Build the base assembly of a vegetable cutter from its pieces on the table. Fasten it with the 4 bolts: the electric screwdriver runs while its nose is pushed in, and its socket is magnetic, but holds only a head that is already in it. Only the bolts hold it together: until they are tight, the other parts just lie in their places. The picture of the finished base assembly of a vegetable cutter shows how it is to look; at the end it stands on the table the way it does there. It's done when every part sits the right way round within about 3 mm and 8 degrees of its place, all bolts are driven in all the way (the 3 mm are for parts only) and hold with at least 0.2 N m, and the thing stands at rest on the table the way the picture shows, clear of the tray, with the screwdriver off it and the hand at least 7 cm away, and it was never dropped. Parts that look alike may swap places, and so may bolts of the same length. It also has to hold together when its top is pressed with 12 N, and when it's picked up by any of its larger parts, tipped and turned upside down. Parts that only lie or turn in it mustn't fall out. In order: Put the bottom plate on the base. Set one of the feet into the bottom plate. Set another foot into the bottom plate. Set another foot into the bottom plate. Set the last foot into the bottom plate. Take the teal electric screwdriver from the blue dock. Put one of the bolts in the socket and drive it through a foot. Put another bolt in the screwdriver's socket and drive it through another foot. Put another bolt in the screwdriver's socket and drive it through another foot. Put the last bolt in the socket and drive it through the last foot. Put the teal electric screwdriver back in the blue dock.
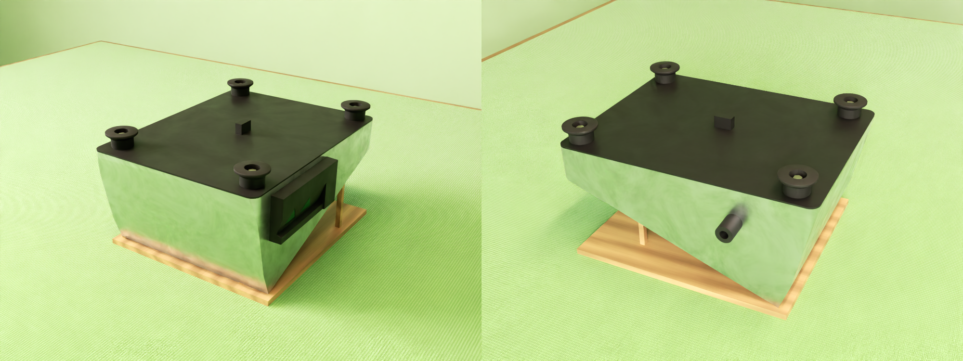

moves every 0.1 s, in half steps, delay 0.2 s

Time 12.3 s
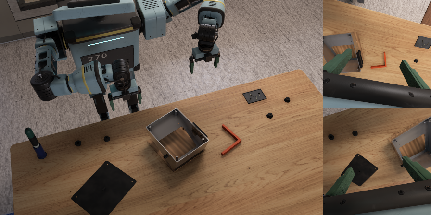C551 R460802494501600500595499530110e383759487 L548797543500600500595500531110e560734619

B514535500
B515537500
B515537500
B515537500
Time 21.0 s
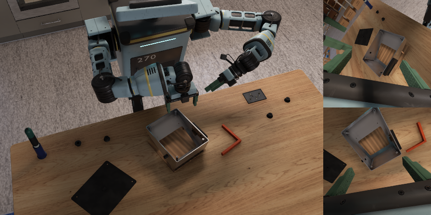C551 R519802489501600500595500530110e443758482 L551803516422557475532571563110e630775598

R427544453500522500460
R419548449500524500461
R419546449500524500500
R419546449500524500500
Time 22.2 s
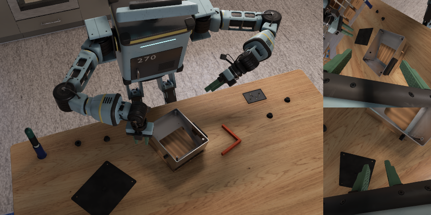C551 R472829460500600500599500483034e399774484 L551803516422557475532571563110e630774598

R420546451498524501500
R420550451500524500500
R419548449500524500500
R419546449500524500500
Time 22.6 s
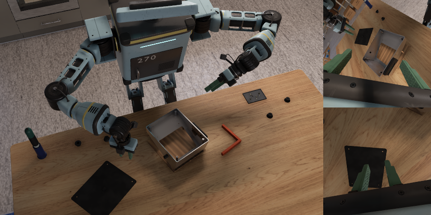C551 R455840449500600500594500466034e389778489 L551803516422557475532571563110e630774598

R421546448498522501500e482510512
R427542453498520501500
R444532465500516500500
R463522476500512500500
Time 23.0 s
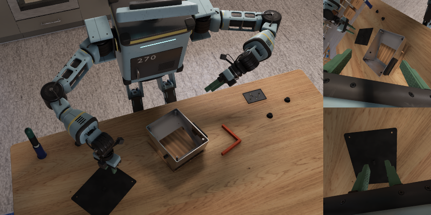C551 R435851437500600500585500448034e383782492 L551803516422557475532571563110e630774598

R476514483498508501500
R487510490498504501500
R493504495
hold
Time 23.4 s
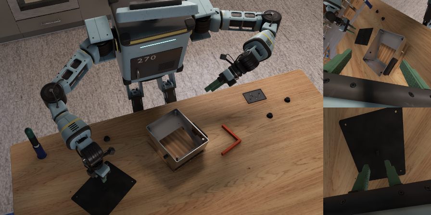C551 R427856432500600500581500441034e383783493 L551803516422557475532571563110e630774598

R500500500
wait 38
R500502500
R501520502
R503542500
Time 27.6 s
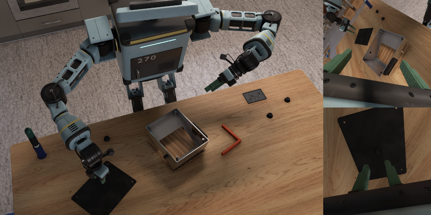C551 R426856432500600499581500441034e383784493 L551803516422557475532571563110e630774598

R503558500
R504564502499502498500
R502562503e516522498
R501556502500500500500
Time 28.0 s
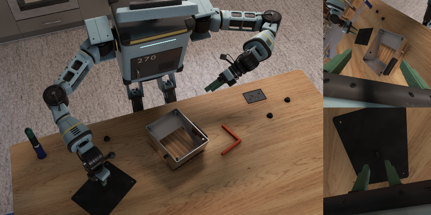C551 R427864432500600500581500441034e385787492 L551803516422557475532571563110e630774598

R502544499
R501540502
R500528500
R500526500
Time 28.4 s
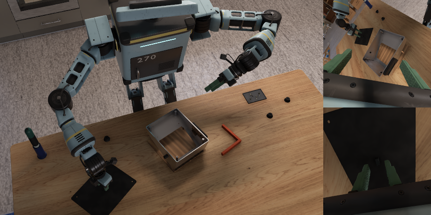C551 R427878432500600500580500440034e389793492 L551803516422557475532571563110e630774598

R499518498
R500512500
R500506500
hold
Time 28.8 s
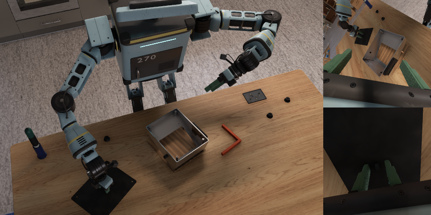C551 R427882432500600500580500440034e390795492 L551803516422557475532571563110e630774598

hold
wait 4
R500500500500500500466
hold
hold
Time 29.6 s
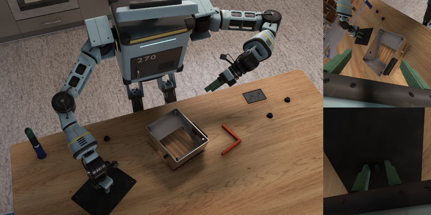C551 R427883432500600499580500440034e391796492 L551803516422557475532571563110e630774598

hold
hold
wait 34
R501484502
R501462502500498500500
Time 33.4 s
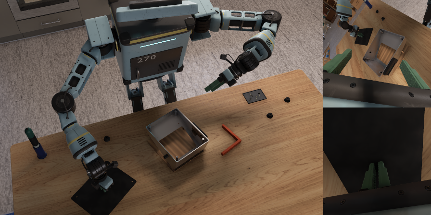C551 R427883432500600499580500440008e391796492 L551803516422557475532571563110e630774598

R511438504499494498500
R521428514499490498500
R538424526500480500500e483462498
R550422534500472500500
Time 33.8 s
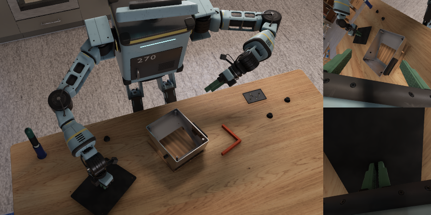C551 R430872434500600499583499444008e387791492 L550803516422557475532571563110e630774598

R559422540500470500500
R561420541500468500500
R562424543500468500500
R565430543500466500500e514472489
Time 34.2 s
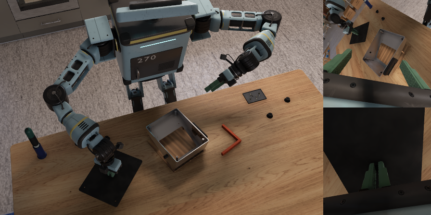C551 R440858441500600499592499461008e385785492 L551803516422557475532571563110e630774598

R571440548500466500500
R578450553502466499500
R583466557502466499500e541488478
R585476555500466500500
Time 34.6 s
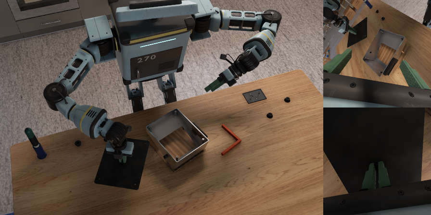C551 R454845451500600499599500485008e387780490 L551803516422557475532571563110e630773598

R586488557500468500500
R586494557500468500500
R584498558500468500500e566502481
R584496558500468500500
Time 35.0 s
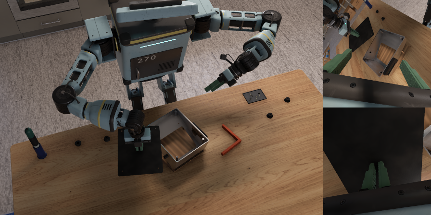C551 R473841463500600500599500511008e398779485 L551803516422557475532571563110e630774598

R584496558500468500500
R586498560500468500500e578502489
R586496560500470497500
R584496561500470497500
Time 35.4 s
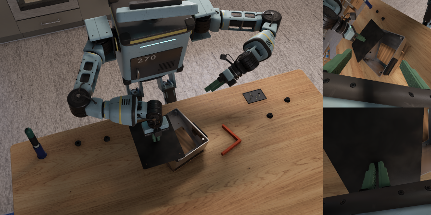C551 R492841476500600500594500535008e413780481 L551803516422557475532571563110e630774598

R575502556500472500500
R566508547500474500500e571502505
R545522531500482500500
R521532514
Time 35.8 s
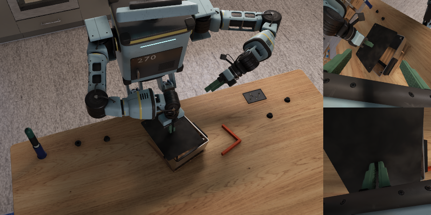C551 R511843489500600500582500557008e435781481 L551803516422557475532571563110e630774598

R505536503500498500500
R501530502
R501520502
R500512500
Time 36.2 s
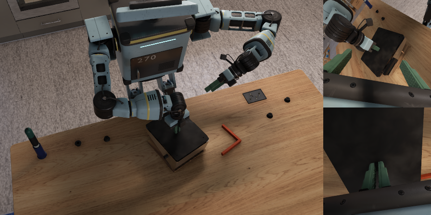C551 R514850491500600500580500560008e438786482 L551803516422557475532571563110e630774598

R500506500
R498504501
R498506501
hold
hold
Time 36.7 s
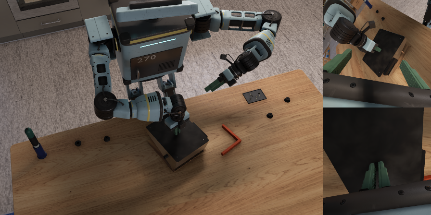C551 R515852491500600500580500560008e439787482 L551803516422557475532571563110e630774598

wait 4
R498500501
R498492501
R497488502
R495486504
hold
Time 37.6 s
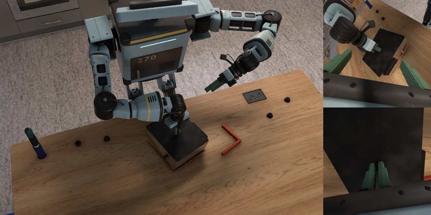C551 R514852491500600500580500560008e438787482 L551803516422557475532571563110e630774598

R503496498
R506502498
R504506499
R500504500
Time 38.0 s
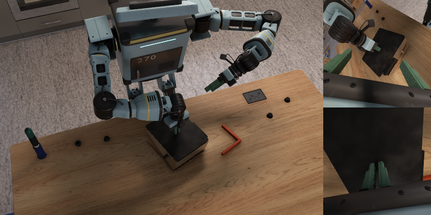C551 R514851491500600500580500560008e438786482 L551803516422557475532571563110e630774598

hold
hold
R500498500
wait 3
R500502500500500500516
hold
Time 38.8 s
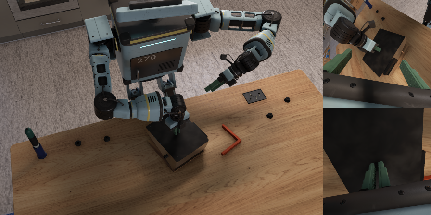C551 R514852491500600500580500560008e438787482 L551803516422557475532571563110e630774598

hold
hold
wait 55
R500498500 L503502500502500499460
R500482500 L523518507505500493460
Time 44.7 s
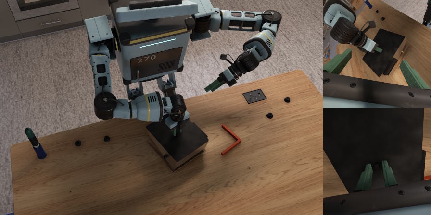C551 R514853491500600500580500560024e438787482 L551803516422557475532571563110e630774598

R497460500e495472494 L551540513510498487460
R481450495 L573556518514494482467
R459450487 L583564521514494479500
R437456478 L586566521514494476500
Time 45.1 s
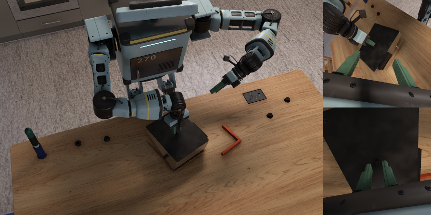C551 R514847491501600500580500560024e438784481 L558809518426564477536566566068e630774600

R424460471 L586566521516492475500
R417464469 L586566521516492475500
R414464469e413474506 L589564522514492476500
R414464471 L589562522514492476500
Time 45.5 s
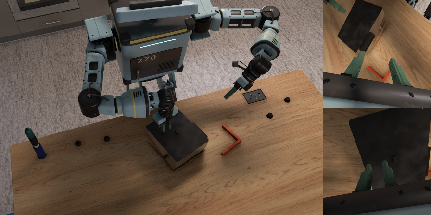C551 R497836485501600500580500560024e420778480 L580825523442579482543549576056e630774608

R414462471 L589562522513492474500
R413464474 L587564523513492474500
R413464474 L587562523513490474500
R415464473e421478529 L588562524513490474500
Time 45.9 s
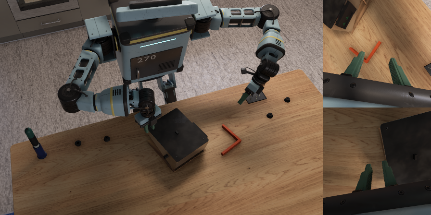C551 R478828479501600500580500560024e401773484 L599839528459590487545533583056e629775610

R414464471 L590564523513492474500
R414464471 L589564522510492474500
R416464472 L587562520510490474500
R419466472 L586560521510490474500
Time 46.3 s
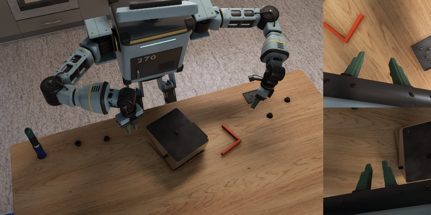C551 R459820473501600500580500560024e384769491 L619853533477597493544517588056e629777610

R423468474 L583558521510490474500e500506484
R438474480 L568548518507492479500
R456482486 L549534510503494485500
R471490492 L532524508504496489500
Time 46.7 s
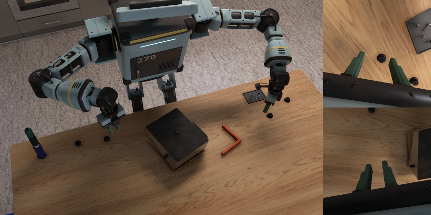C551 R444814468501600500580500560024e374768498 L635864537493600499540504592056e629778608

R482490494 L521514504502498493500
R492494496 L512508503
hold
hold
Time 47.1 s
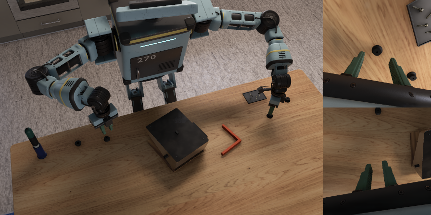C551 R438811467500600500580500560024e370767501 L641869538500600501538499593056e629780606

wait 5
L500508500
L502528499
L503544498
L502542499
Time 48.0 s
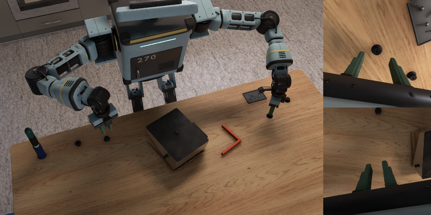C551 R438811467500600500580500560024e370767501 L641870538500600501538500593056e629780606

L502534499
L500528500
L498524501
L500516500
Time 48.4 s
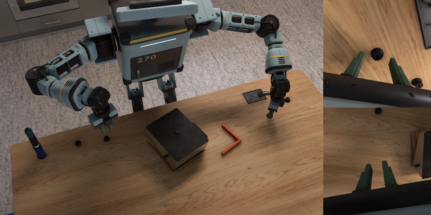C551 R438811467500600500580500560024e370767501 L642878538500600501538499593056e629783602

L500510500
L500504500
hold
hold
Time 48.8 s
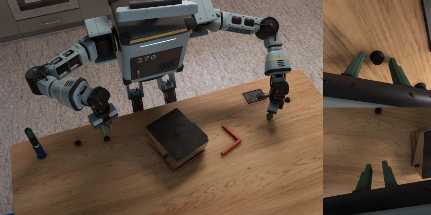C551 R438811467500600500580500560024e370767501 L642882538500600501538500593056e629785601

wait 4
L500500500502500499460
L500500500502500499460
L500500500500500500460
L500500500500500500460
hold
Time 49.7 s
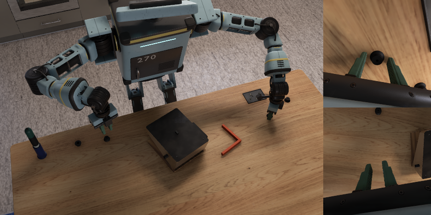C551 R438811467500600500580500560024e370767501 L642882538500600501538499593040e629785600

hold
hold
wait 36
R517502502504500489532 L497488500498500501500
R549504507508496471500 L493466498
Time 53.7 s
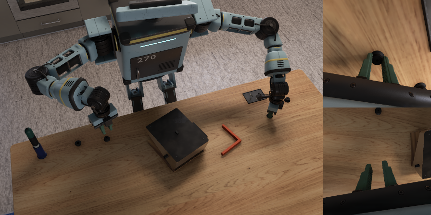C551 R438811467500600500580500560024e370767501 L642882538500600501538499593022e629785600

R578504512512494454500 L479450489498498507500
R599504516518494442500e500518500 L450446476494498518500
R610502517519492434500 L427450463491498525500
R613500517518492432500 L416454459492496529500
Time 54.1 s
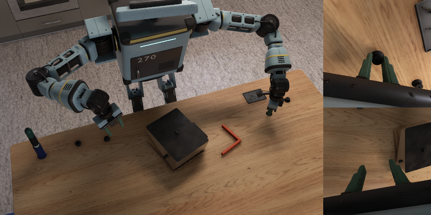C551 R451812469525597507575476561056e370769501 L638874536496600499537502593022e629782603

R612500519518494432500 L411456458492496532500
R612494519517494431500e515548490 L410454457490498533500e503494490
R609492516515494432500 L410454457490498533500
R608492514514496430500 L411452456490496533500
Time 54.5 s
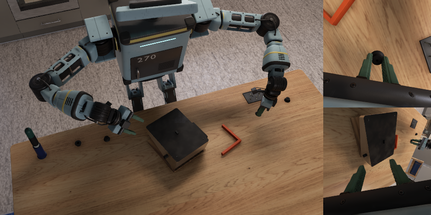C551 R475812472567571521549436559056e372777500 L620864528475597493533516593022e629781603

R604492512515498432500 L411452456490496533500
R596494511513500436500 L407456456490496533500
R576494509512500447500 L408454455490496533500
R553496506507500461500e547586514 L408454458492498532500e499504473
